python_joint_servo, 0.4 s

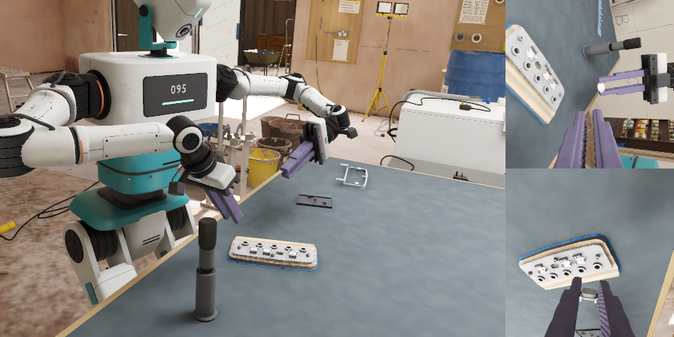R joints 84 47 -88 123 -86 57 -21, 373 -26 127, 1 56 -83, -100 -4 -4, 22. L joints 50 83 -60 113 -33 60 7, 369 184 187, 0 -90 -43, 1 -43 90, 10. Torso joints 302. Base. Camera 1008 -716 566, -61 72 -33, 75 66 6
right.servo_j([1.462, 0.827, -1.538, 2.139, -1.497, 0.991, -0.361])
right.gripper.move(0.022)
left.servo_j([0.869, 1.443, -1.045, 1.973, -0.581, 1.049, 0.116])
left.gripper.move(0.010)
torso.move(0.302)
base.move(0.000, 0.000, 0.000)

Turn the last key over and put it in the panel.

right.servo_j([1.423, 0.625, -1.531, 2.028, -1.559, 0.902, -0.219])
right.gripper.move(0.000)
left.servo_j([0.848, 1.346, -1.089, 2.057, -0.719, 0.883, 0.222])
torso.move(0.307)
